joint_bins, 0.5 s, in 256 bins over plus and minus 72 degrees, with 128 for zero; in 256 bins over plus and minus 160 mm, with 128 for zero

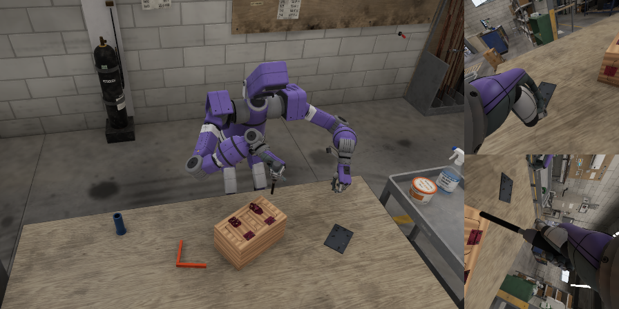R joints 91 33 -47 129 33 -87 -25, 548 -69 364, 81 -31 -49, 32 95 -6, 0, tips 65 96 78, 21 30 73, 5 27 61, -12 25 59. L joints 37 62 -4 119 65 -67 30, 480 281 176, 0 -27 -96, -100 8 -2, 0, tips 18 -40 106, 19 -54 107, 7 -44 64, -10 -42 56. Torso joints 415. Base. Camera 1486 -541 1386, -73 22 -64, 26 96 3

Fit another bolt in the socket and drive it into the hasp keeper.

121 108 117 119 110 105 159 0 128 128 128 128 128 128 128 128 128 128 128 128 115 116 120 115 114 148 117 0 128 128 128 128 128 128 128 128 128 128 128 128 128 128 128 128
